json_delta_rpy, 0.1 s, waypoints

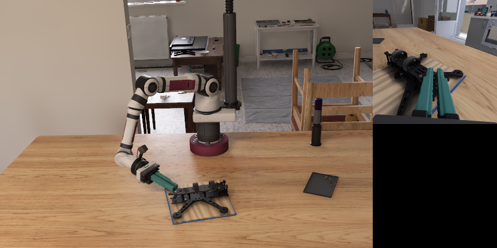R 435 -107 66, 55 81 -19, 82 -57 -5, 6. Camera 1703 94 830, -92 -10 -38, -9 99 -6

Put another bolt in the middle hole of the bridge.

{"arm": {"position": {"x": 0.0, "y": 0.0, "z": -0.5}, "grip": 0.00}}
